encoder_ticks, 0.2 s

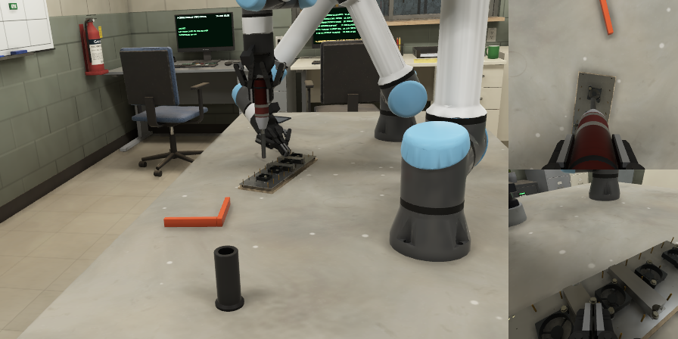R joints 5 26 115 96 45 35, 414 -84 50, -56 67 -49, 77 64 0, 2. L joints 24 0 105 105 90 -76, 441 103 249, 0 -1 -100, 98 -17 0, 36. Camera 209 1367 463, 19 -93 -31, -98 -19 -5
2102,2346,3359,3138,2558,2446,2,2321,2044,3242,3238,3069,1183,36

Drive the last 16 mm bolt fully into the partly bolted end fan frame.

2103,2348,3361,3147,2560,2451,0,2358,2091,3158,3201,3068,1220,27
